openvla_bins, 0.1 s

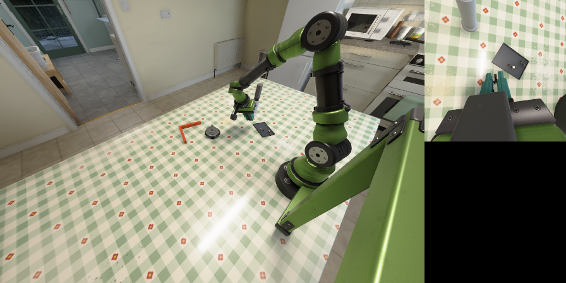R 205 -131 768, 47 42 78, 80 16 -58, 14. Camera 547, 0 -69 -73

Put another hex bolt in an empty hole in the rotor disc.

120 128 126 120 119 120 0
